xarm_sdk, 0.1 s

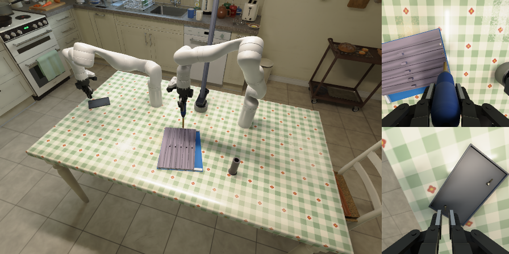R 209 -782 830, 0 0 -100, 29 96 0, 11. L 257 -54 968, 0 0 -100, -100 0 0, 33. Camera 1116 223 1705, -68 -18 -71, -29 96 4
right.set_servo_cartesian([208.6, -782.0, 830.3, 179.9, 0.0, 163.1])
right.set_gripper_position(110)
left.set_servo_cartesian([257.1, -54.0, 968.0, 179.8, 0.3, -89.9])
left.set_gripper_position(327)

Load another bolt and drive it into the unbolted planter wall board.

right.set_servo_cartesian([208.5, -782.0, 830.4, 179.9, 0.0, 163.0])
left.set_servo_cartesian([257.1, -54.0, 967.0, 179.8, 0.2, -89.9])
left.set_gripper_position(4)
